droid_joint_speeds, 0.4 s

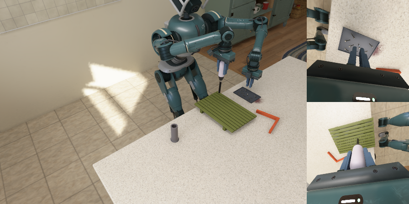R joints 110 30 -89 86 -73 103 -32, 480 -130 302, 0 0 -100, -100 0 0, 33. L joints 96 34 -109 95 -87 75 -22, 481 150 75, 0 0 -100, 99 15 0, 10. Torso joints 326. Base. Camera 1204 -991 1010, -67 38 -64, 56 83 -9

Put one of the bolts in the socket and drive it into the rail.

[0.00, 0.00, 0.00, 0.00, 0.00, 0.00, 0.00, 1.00, -0.03, 0.00, -0.09, -0.01, -0.02, -0.11, 1.01, 0.91, -0.002, 0.000, 0.000, 0.000]
